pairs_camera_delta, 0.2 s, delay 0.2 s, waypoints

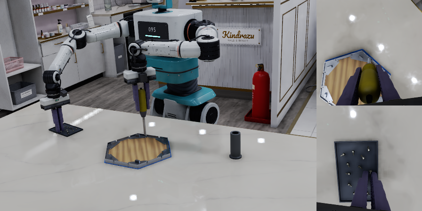R -472 113 1889, 7 94 34, -77 27 -58, 8. L -67 7 1702, 7 94 34, 92 -19 35, 34. Base. Camera 721, -7 -94 -34

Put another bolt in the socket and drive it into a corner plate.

R: position x=+0 y=+3 z=+0 rotation rx=-0.1 ry=+0.5 rz=+0.2 grip=+1 | L: position x=+1 y=+1 z=+0 rotation rx=+0.1 ry=+0.4 rz=+0.2 grip=-10 | base forward=-1 left=+0 turn_left=+0.0
